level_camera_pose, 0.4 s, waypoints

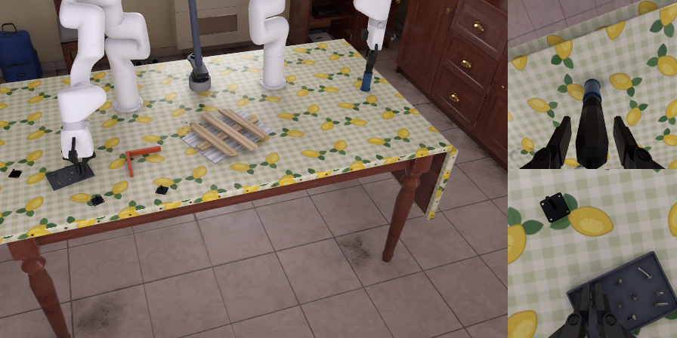R -581 1160 1342, 5 95 -31, -99 0 -15, 8. L 540 1031 1983, 0 100 0, 2 0 -100, 56. Camera 1961, 2 65 76, 100 -3 0
R355790585505595469401500485008 L635758746500600500502500400056

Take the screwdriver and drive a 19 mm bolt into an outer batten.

R355792586505595469401499484009 L636758746500600500502500400056
